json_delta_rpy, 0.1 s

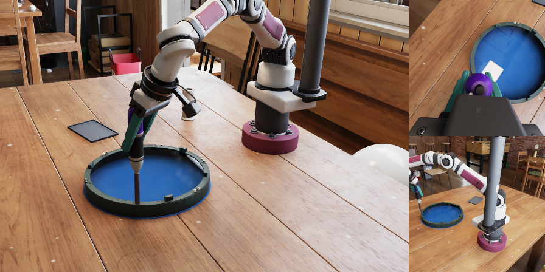R 503 197 183, 22 -38 -90, -86 -50 0, 30. Camera 787 1018 585, -44 -80 -41, -88 47 3

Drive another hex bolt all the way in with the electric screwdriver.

{"arm": {"position": {"x": 0.0, "y": -0.3, "z": -0.6}, "grip": 0.00}}
